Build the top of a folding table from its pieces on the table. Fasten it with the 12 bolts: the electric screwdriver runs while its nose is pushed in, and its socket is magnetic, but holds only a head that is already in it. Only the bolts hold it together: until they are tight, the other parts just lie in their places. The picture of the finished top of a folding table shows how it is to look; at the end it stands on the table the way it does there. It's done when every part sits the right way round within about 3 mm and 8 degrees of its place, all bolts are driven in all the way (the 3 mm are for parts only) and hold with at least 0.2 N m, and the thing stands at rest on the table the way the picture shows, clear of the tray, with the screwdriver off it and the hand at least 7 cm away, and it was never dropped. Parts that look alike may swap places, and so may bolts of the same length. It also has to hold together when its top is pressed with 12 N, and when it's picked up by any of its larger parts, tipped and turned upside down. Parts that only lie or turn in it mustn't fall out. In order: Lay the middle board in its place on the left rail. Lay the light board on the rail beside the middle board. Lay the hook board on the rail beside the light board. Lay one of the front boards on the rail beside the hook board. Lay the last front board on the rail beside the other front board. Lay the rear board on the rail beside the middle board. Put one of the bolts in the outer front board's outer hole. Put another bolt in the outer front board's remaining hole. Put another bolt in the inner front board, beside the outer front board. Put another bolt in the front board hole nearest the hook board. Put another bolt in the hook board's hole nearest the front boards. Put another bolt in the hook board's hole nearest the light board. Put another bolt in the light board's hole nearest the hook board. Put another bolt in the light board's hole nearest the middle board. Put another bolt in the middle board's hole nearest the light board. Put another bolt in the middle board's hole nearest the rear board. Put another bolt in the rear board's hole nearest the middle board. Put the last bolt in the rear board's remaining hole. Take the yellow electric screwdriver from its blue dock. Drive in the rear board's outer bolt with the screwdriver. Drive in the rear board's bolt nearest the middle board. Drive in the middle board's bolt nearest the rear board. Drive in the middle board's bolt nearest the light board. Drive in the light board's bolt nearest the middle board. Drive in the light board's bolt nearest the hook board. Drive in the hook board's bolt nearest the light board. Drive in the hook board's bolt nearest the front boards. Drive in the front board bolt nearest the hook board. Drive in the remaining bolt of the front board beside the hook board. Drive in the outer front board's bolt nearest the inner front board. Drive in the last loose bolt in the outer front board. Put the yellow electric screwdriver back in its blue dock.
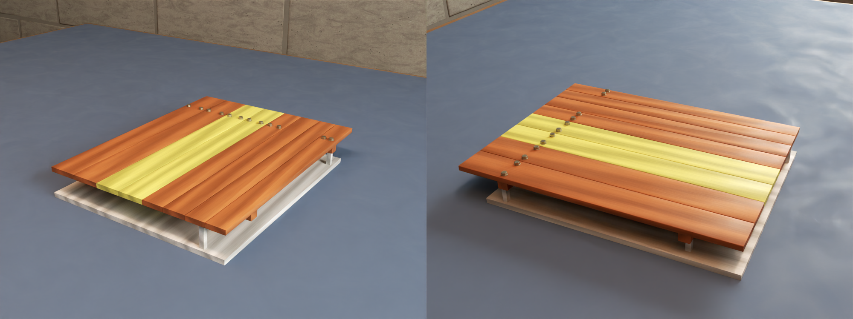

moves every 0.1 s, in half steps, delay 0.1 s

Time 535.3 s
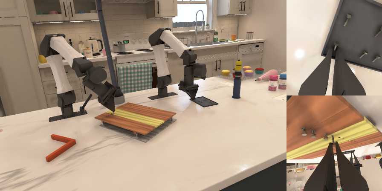C517 R459584481568570521469501595006 L570598539499600502547502412008

hold
hold
hold
hold
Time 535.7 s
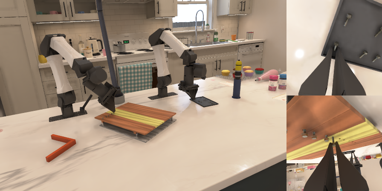C517 R459585481568570521469501595006 L571598539499600502547502412008

hold
hold
hold
hold
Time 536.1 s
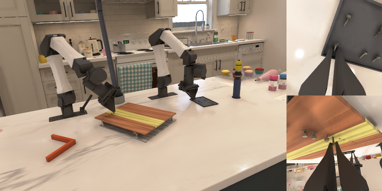C517 R459585481568570521469501595006 L571598539499600502547502412008

hold
hold
hold
hold
hold
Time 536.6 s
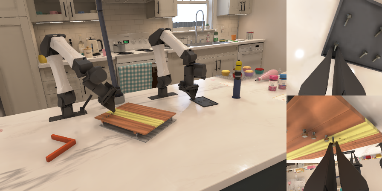C517 R459585481568570521469501595006 L571598539499600502547502412008

L497506501500500500497
R499506502
R501506503 L497506503501500503497
R501506503502500501500
R501508503 L497504503
